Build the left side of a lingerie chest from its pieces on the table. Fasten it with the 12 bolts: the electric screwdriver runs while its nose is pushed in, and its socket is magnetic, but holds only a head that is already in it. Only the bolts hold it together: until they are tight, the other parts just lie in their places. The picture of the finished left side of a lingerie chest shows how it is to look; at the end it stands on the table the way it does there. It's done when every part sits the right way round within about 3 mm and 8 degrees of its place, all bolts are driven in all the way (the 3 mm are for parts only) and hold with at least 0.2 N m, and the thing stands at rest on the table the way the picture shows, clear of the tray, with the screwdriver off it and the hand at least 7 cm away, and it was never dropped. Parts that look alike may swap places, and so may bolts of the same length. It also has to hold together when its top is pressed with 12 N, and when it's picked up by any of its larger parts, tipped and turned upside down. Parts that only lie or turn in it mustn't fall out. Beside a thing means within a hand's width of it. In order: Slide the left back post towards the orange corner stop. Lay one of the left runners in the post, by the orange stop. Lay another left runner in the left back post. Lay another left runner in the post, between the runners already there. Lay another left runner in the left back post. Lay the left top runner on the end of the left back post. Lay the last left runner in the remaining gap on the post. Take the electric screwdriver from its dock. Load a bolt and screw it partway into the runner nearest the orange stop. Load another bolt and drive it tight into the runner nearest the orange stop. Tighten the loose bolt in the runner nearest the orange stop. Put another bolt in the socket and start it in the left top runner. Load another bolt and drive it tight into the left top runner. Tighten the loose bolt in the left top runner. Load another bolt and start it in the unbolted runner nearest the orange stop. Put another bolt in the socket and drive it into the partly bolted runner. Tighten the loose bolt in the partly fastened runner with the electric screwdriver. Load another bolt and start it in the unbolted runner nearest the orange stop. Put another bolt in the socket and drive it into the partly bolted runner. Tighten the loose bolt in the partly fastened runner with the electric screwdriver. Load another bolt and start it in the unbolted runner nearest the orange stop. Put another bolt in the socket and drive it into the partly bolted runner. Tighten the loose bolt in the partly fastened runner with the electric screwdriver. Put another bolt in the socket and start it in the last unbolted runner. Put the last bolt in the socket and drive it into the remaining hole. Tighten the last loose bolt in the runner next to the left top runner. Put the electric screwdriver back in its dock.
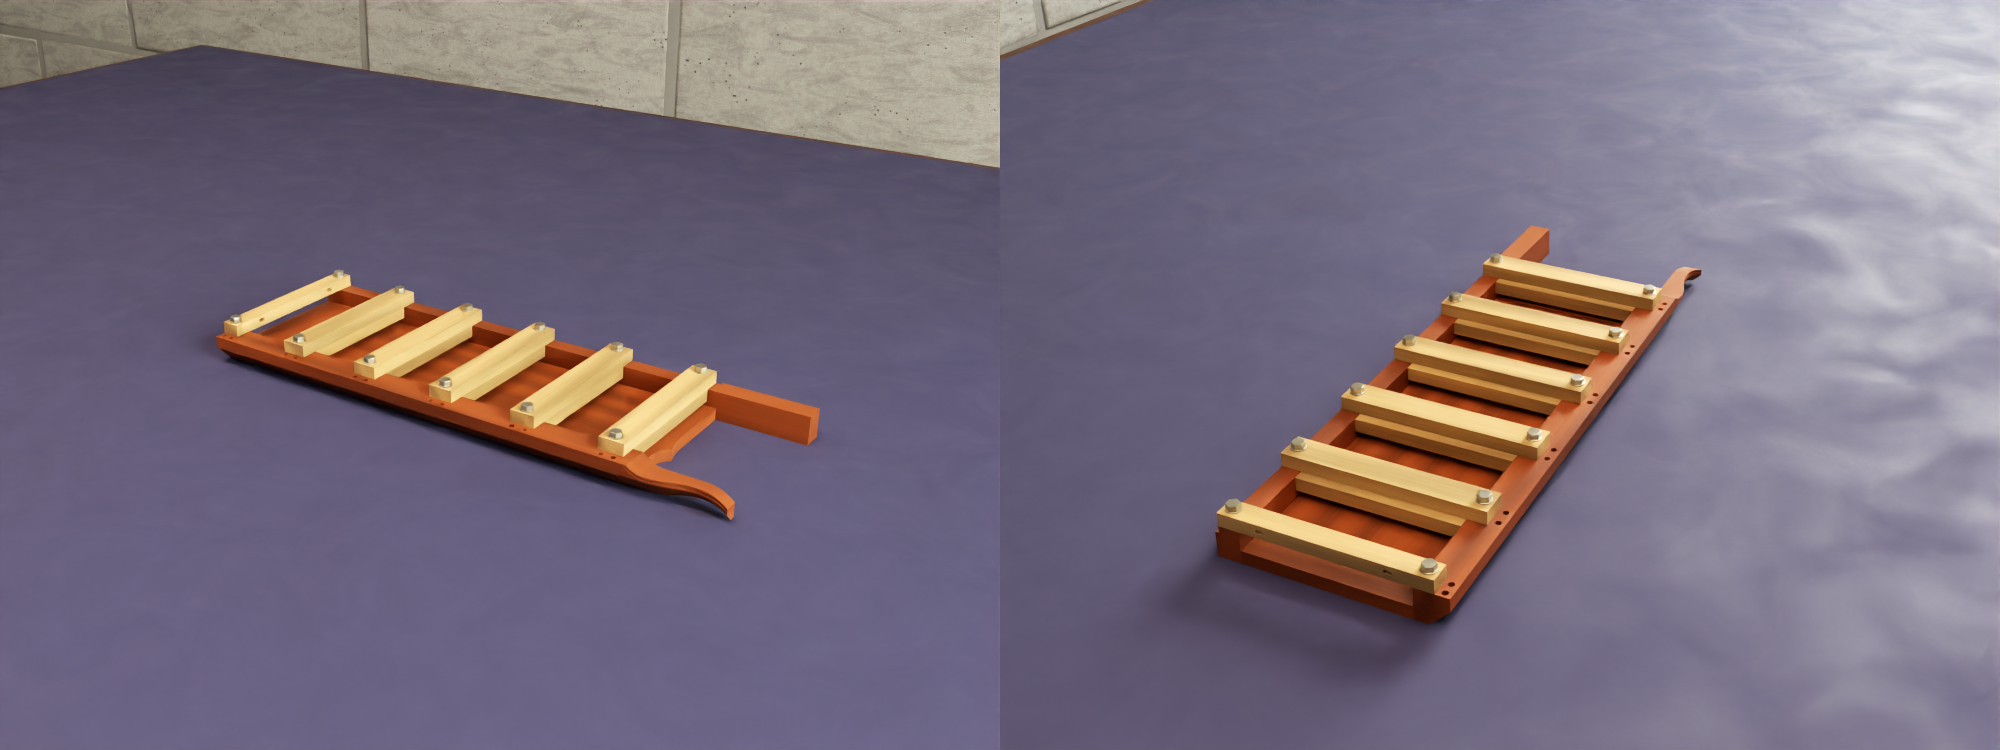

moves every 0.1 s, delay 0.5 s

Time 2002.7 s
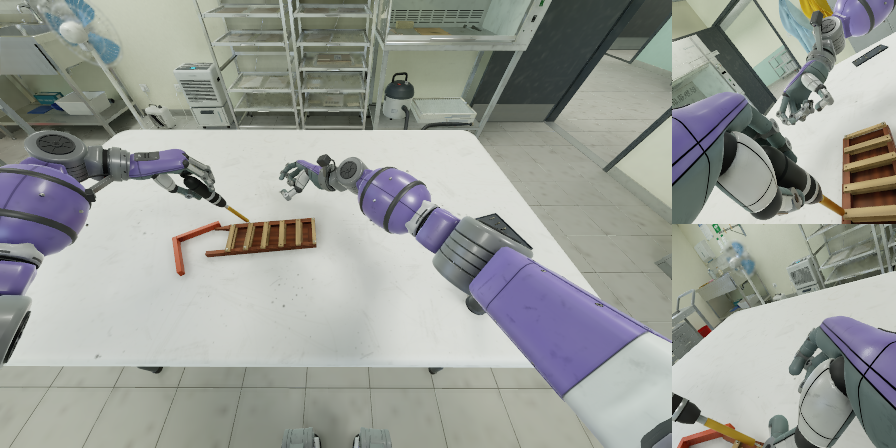C550 R462601368415549479476500597029t516517607i516577608m506543574r490541566e551570293 L420591354535591520420541456022t515476625i523438625m507439626r490457556e396567266 E500550

hold
hold
hold
hold
hold
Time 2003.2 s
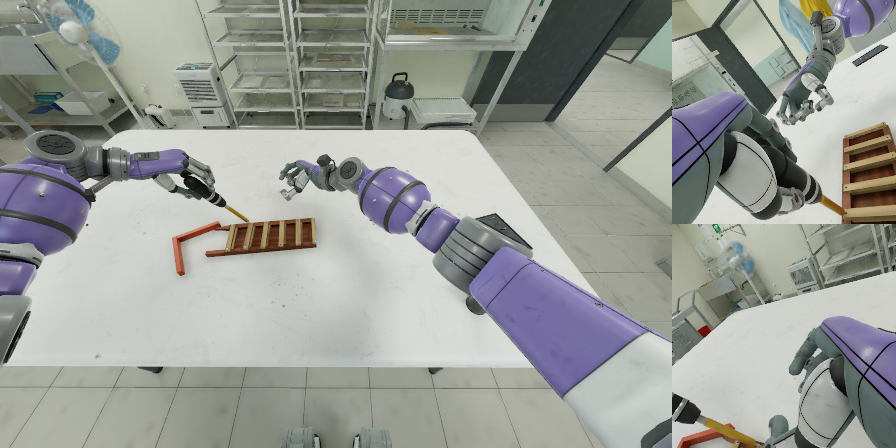C550 R462601368415549479476500597029t516517607i516577608m506543574r490541566e551570293 L420591354535591520420541456022t515476625i523438625m507439626r490457556e396567266 E500550

Li499508498
hold
Lt502477493
hold
hold
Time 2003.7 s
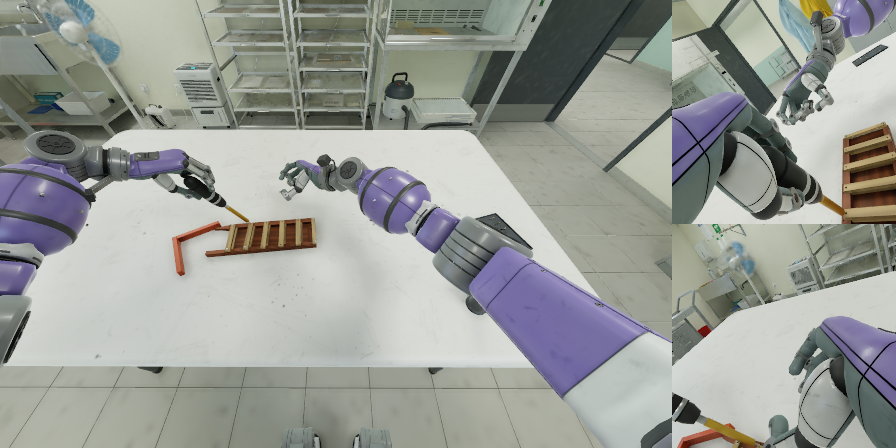C550 R462601368415549479476500597029t516517607i516577608m506543574r490541566e551570293 L420591354535591520420541456022t515476625i523438625m507439626r490457556e396567266 E500550

Li499508497
hold
hold
hold
hold
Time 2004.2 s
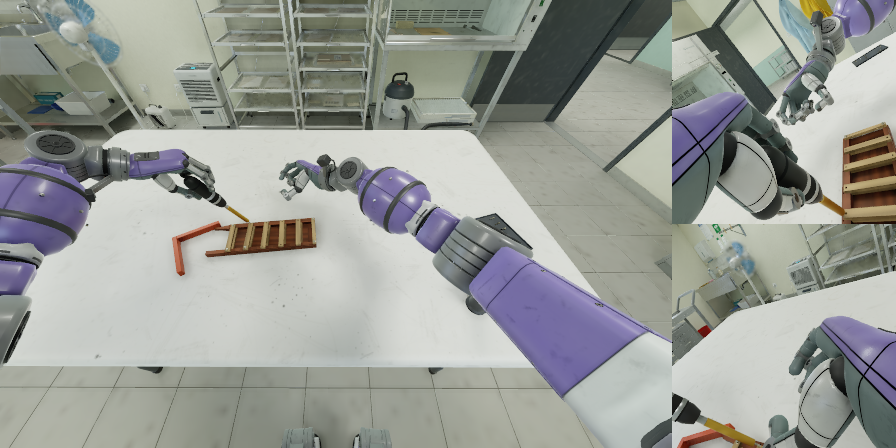C550 R462601368415549479476500597029t516517607i516577608m506543574r490541566e551570293 L420591354535591520420541456022t515476625i524438625m507439626r490457556e396567266 E500550

hold
hold
hold
hold
hold
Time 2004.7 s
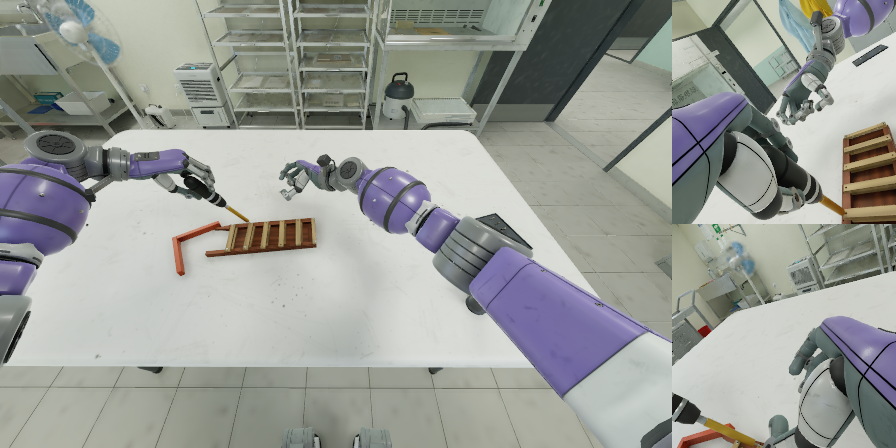C550 R462601368415549479476500597029t516517607i516577608m506543574r490541566e551570293 L420591354535591520420541456022t515476625i524438625m507439626r490457556e396567266 E500550

L500499500
L500498500t502477493
L501497500
hold
hold
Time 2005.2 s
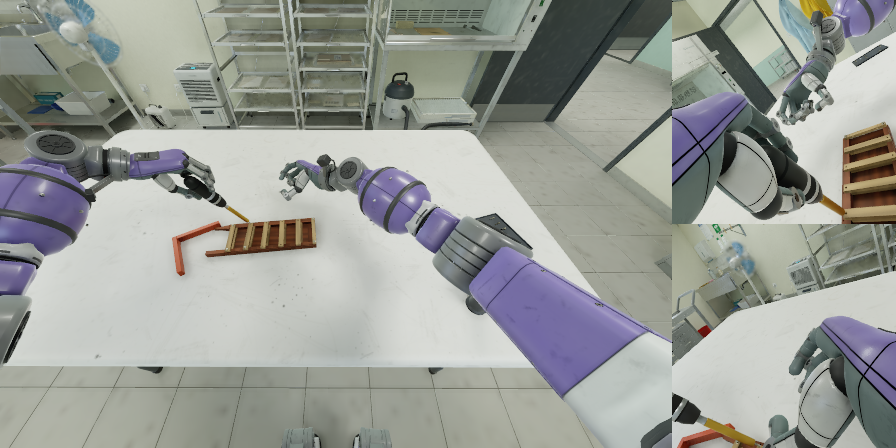C550 R462601368415549479476500597029t516517607i516577608m506543574r490541566e551570293 L420591354535591520420541456022t515475625i524438625m507439626r490457556e396567266 E500550

hold
hold
hold
Lm499512494
hold
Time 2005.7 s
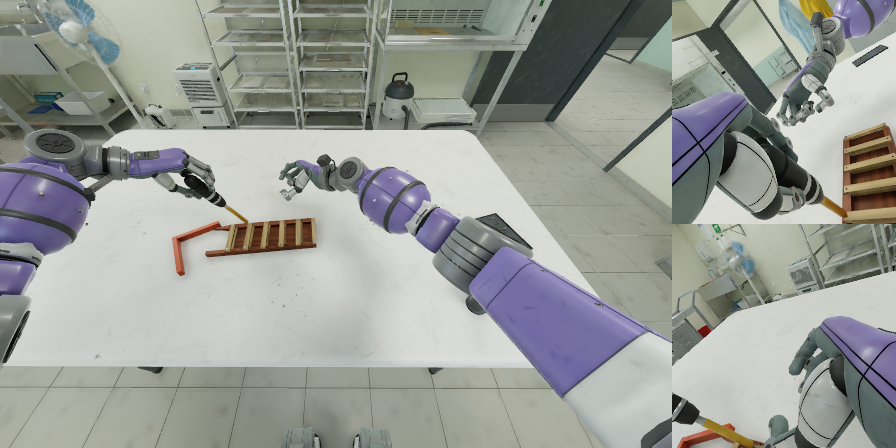C550 R462601368415549479476500597029t516517607i516577608m506543574r490541566e551570293 L420591354535591520420540456022t516475624i524438625m507439626r490457556e396567266 E500550

hold
Lm499512495
hold
hold
hold
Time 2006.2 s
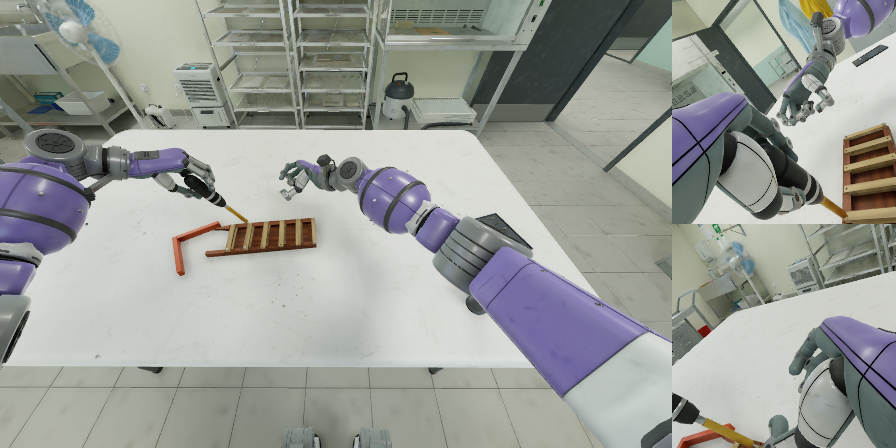C550 R462601368415549479476500597029t516517607i516577608m506543574r490541566e551570293 L420591354535591520420540456022t516475624i524438625m507439626r490457556e396567266 E500550

hold
hold
hold
hold
hold
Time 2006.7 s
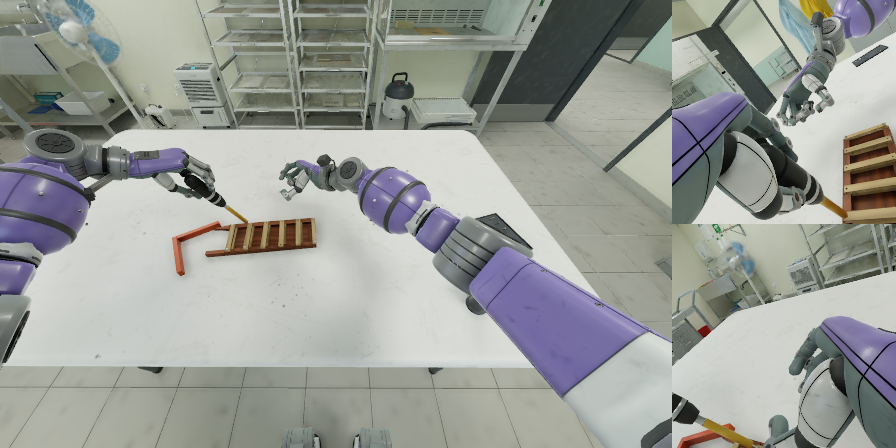C550 R462601368415549479476500597029t516517607i516577608m506543574r490541566e551570293 L420591354535591520420540456022t516475624i524438625m506439626r490457556e396567266 E500550

hold
hold
hold
hold
hold
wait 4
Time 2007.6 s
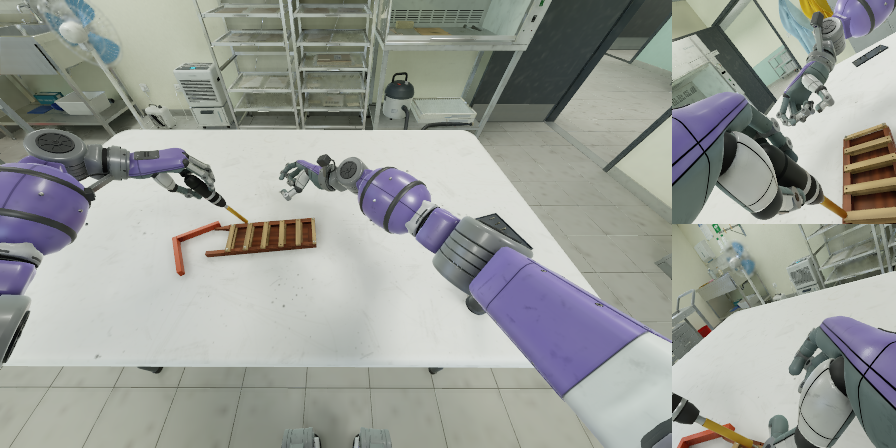C550 R462601368415549479476500597029t516517607i516577608m506543574r490541566e551570293 L420591354535591520420540456022t516475624i524438625m506439626r490457556e396567266 E500550

hold
hold
hold
hold
hold
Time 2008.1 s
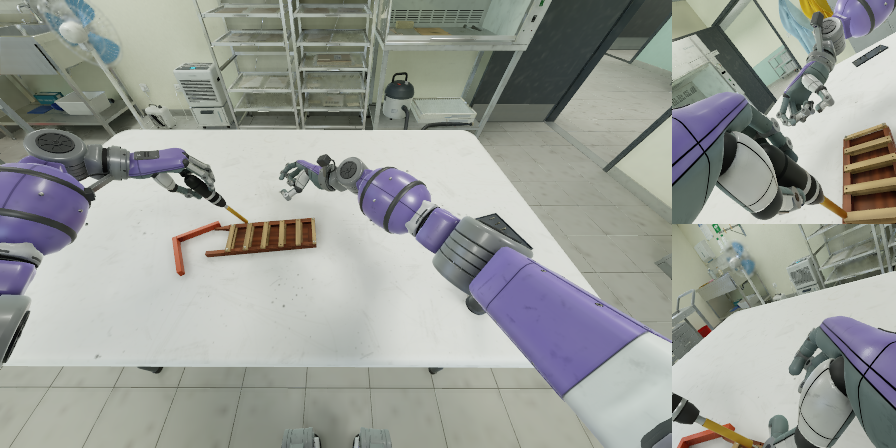C550 R462601368415549479476500597029t516517607i516577608m506543574r490541566e551570293 L420591354535591520420540456022t516475624i524438625m506439626r490457556e396567266 E500550

hold
hold
Lt501478493
hold
hold
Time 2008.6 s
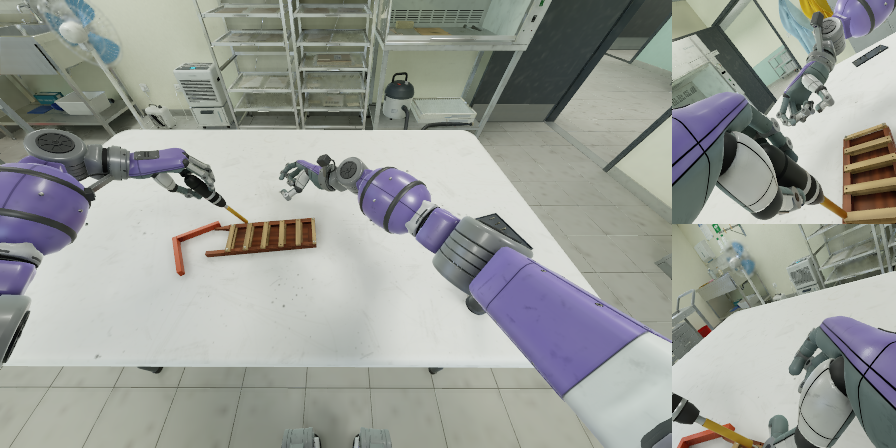C550 R462601368415549479476500597029t516517607i516577608m506543574r490541566e551570293 L420591354535591520420540456022t516475624i524438625m506439626r490457556e396567266 E500550

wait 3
L499498500
L499497500
L500497500
hold
L501499500
Lm500512494
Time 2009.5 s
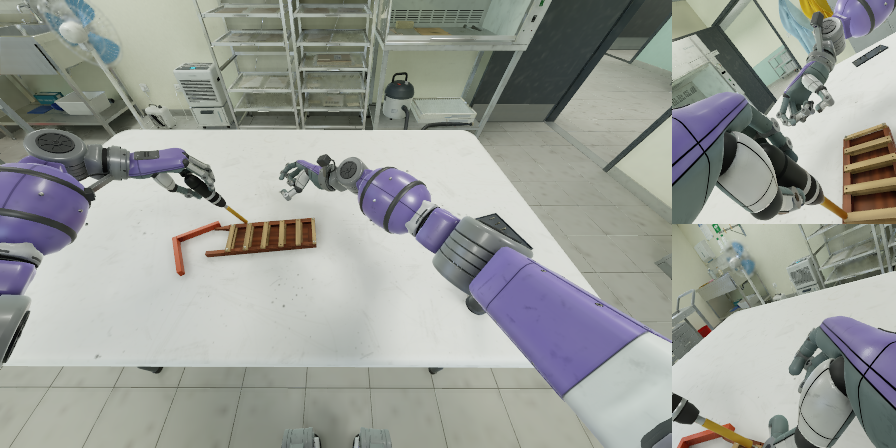C550 R462601368415549479476500597029t516517607i516577608m506543574r490541566e551570293 L420591354535591520420540456022t516475624i524438625m506439626r490457556e396567266 E500550

hold
hold
hold
hold
hold
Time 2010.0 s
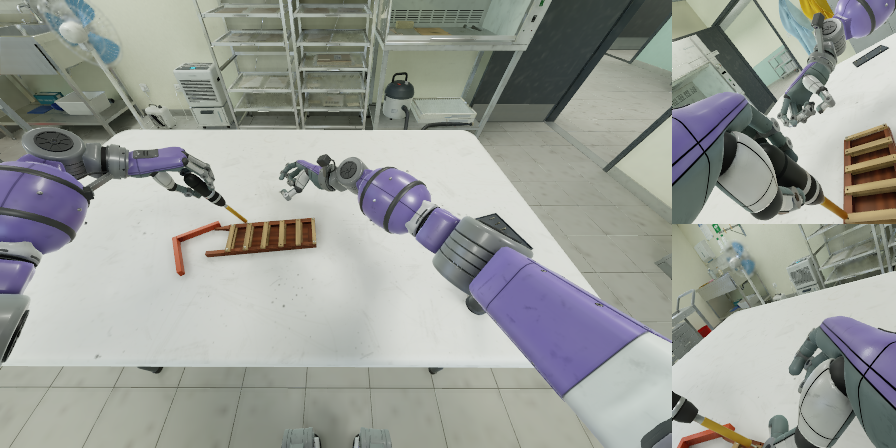C550 R462601368415549479476500597029t516517607i516577608m506543574r490541566e551570293 L420590354535591520420540456022t516475624i524438625m506439626r490457556e396567266 E500550

hold
hold
hold
hold
hold
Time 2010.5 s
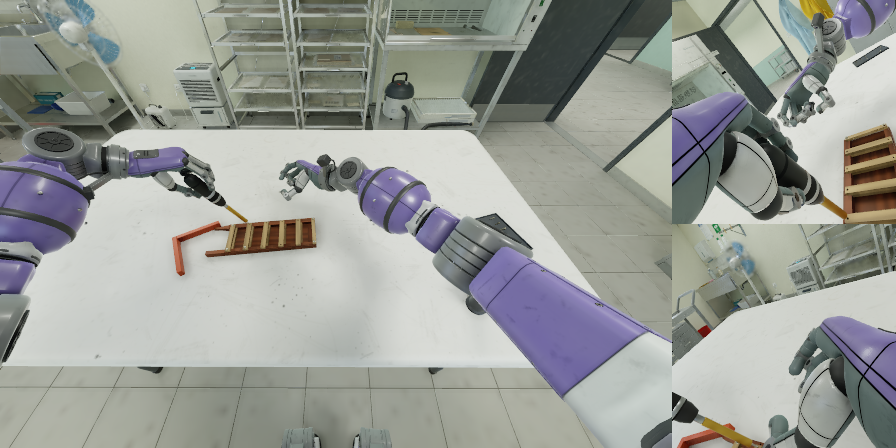C550 R462601368415549479476500597029t516517607i516577608m506543574r490541566e551570293 L420590354535591520420540456022t516475624i524438625m507439626r490457556e396567266 E500550

hold
hold
hold
hold
hold
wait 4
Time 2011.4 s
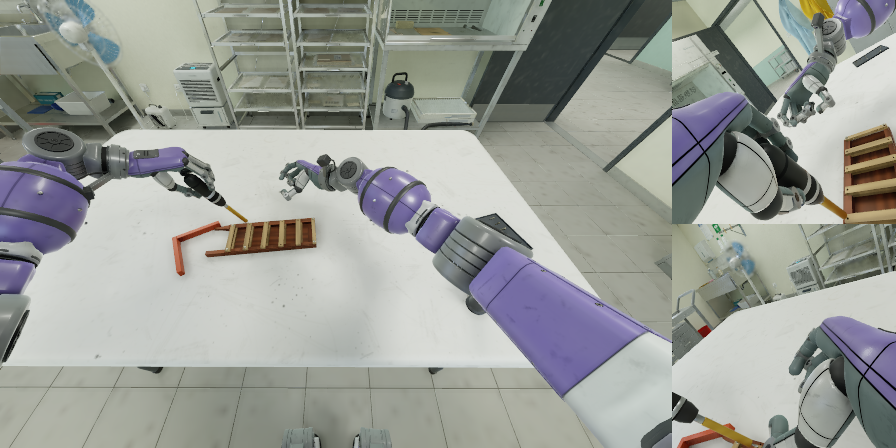C550 R462601368415549479476500597029t516517607i516577608m506543574r490541566e551570293 L420590354535591520420540456022t516475624i524438625m507439626r490457556e396567266 E500550

hold
Lt501478494
Lm499513494
hold
hold
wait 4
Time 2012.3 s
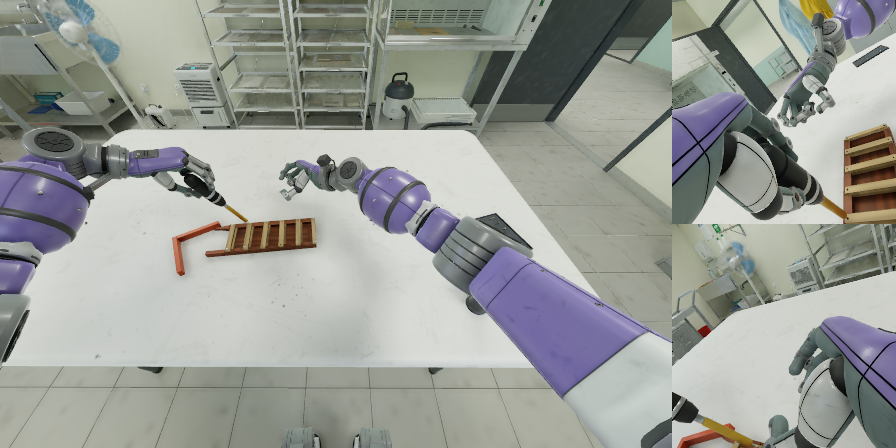C550 R462601368415549479476500597029t516517607i516577608m506543574r490541566e551570293 L420590354535591520420540456022t516475624i524438625m507439626r490457556e396567266 E500550

hold
hold
hold
hold
hold
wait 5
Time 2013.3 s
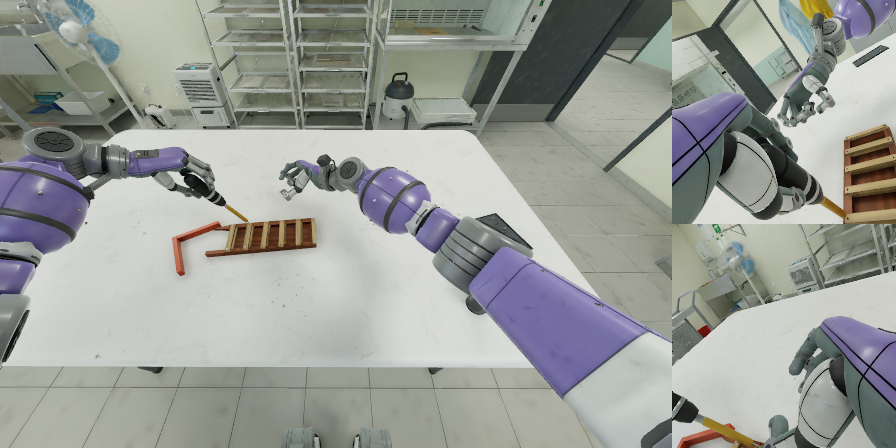C550 R462601368415549479476500597029t516517607i516577608m506543574r490541566e551570293 L420590354535591520420540456022t516475624i524438625m507439626r490457556e396567266 E500550

L500499499
L499499499
hold
L499500499
hold
L499500498
L499501499
L499503499
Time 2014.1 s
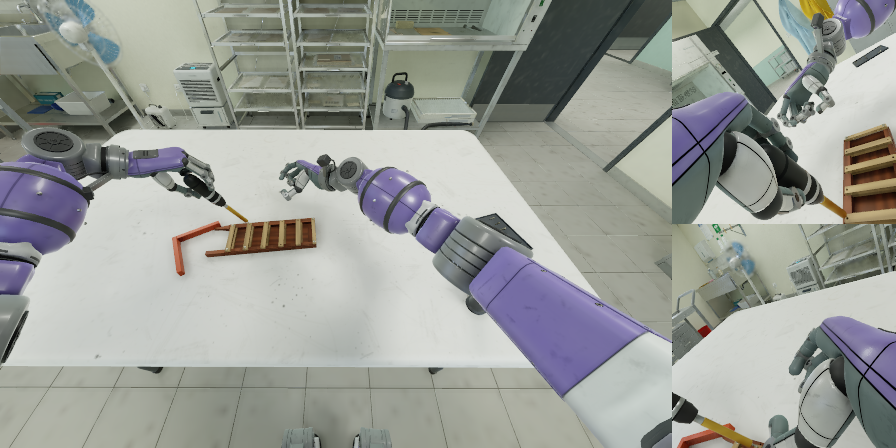C550 R462601368415549479476500597029t516517607i516577608m506543574r490541566e551570293 L420590354535591520420540456022t516475624i524438625m507439626r490457556e396567266 E500550

hold
hold
hold
hold
hold
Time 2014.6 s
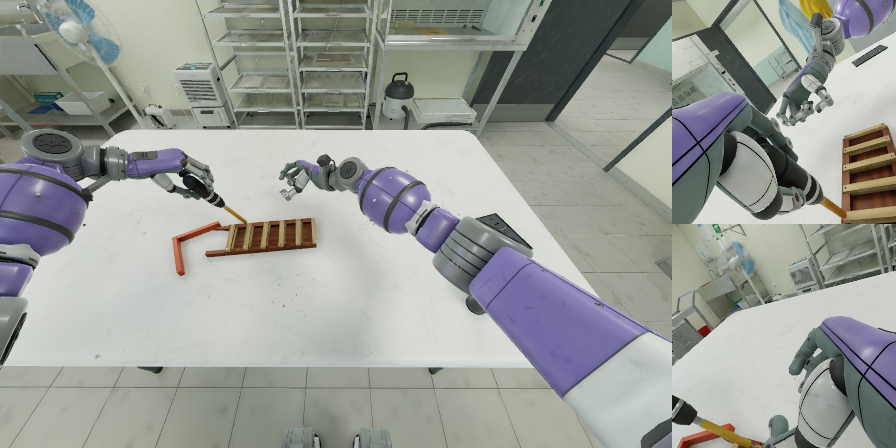C550 R462601368415549479476500597029t516517607i516577608m506543574r490541566e551570293 L420591353535591520420540456022t516475624i524438625m507439626r490457556e395567265 E500550

hold
hold
hold
hold
hold
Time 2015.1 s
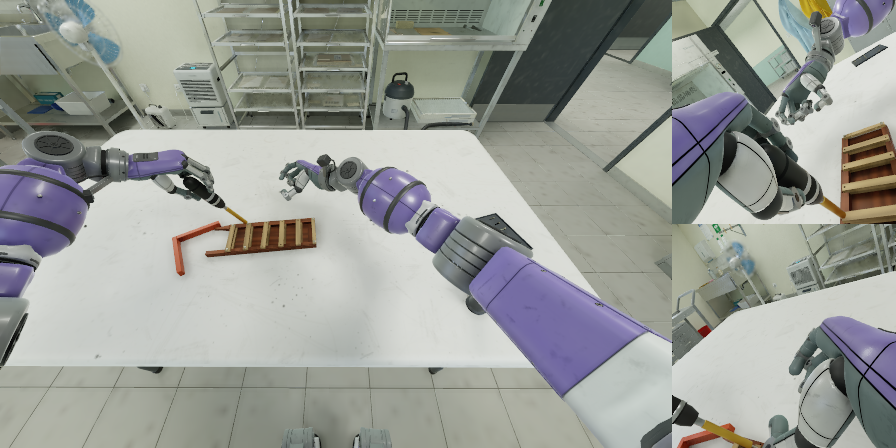C550 R462601368415549479476500597029t516517607i516577608m506543574r490541566e551570293 L420591353535591520420540456022t516475624i524438625m507439626r490457556e396567265 E500550

Lt502477493
hold
hold
hold
hold
hold
